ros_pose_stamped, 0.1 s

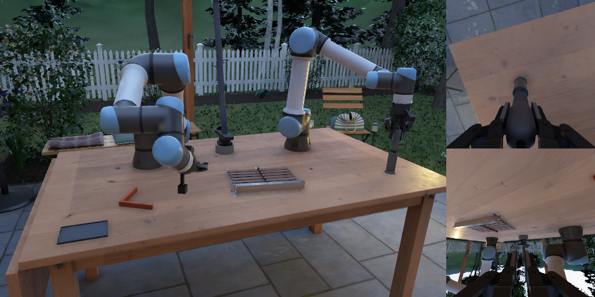R 604 -320 178, -74 43 -52, -51 -86 0, 11. L 512 650 183, 3 -1 -100, -26 -97 0, 34. Camera 1639 -570 612, -90 31 -32, 32 95 1
right_pose: {position: {x: 0.6040, y: -0.3200, z: 0.1777}, orientation: {x: -0.841, y: 0.228, z: 0.473, w: 0.130}}
right_gripper: {position: 0.0110}
left_pose: {position: {x: 0.5116, y: 0.6498, z: 0.1831}, orientation: {x: 0.991, y: -0.131, z: 0.016, w: 0.002}}
left_gripper: {position: 0.0342}

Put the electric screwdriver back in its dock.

right_pose: {position: {x: 0.6040, y: -0.3199, z: 0.1777}, orientation: {x: -0.841, y: 0.228, z: 0.474, w: 0.130}}
right_gripper: {position: 0.0105}
left_pose: {position: {x: 0.5116, y: 0.6498, z: 0.1811}, orientation: {x: 0.991, y: -0.131, z: 0.016, w: 0.001}}
left_gripper: {position: 0.0244}
